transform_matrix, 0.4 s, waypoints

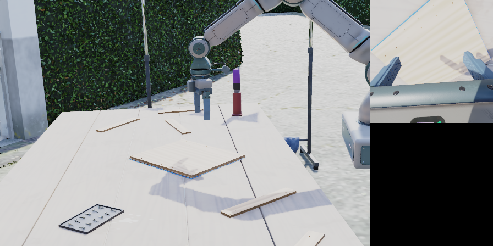R 645 -18 158, 0 0 -100, -40 91 0, 109. Base. Camera 373 1703 574, 18 -95 -25, -98 -18 -4
matrix: -0.915 -0.404 0.004 0.645 -0.404 0.915 0.002 -0.018 -0.005 0.000 -1.000 0.158; gripper: 0.109
base: 0.000 0.000 0.000

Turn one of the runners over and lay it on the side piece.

matrix: -0.894 -0.447 0.004 0.614 -0.447 0.894 0.002 0.019 -0.004 0.000 -1.000 0.151; gripper: 0.062
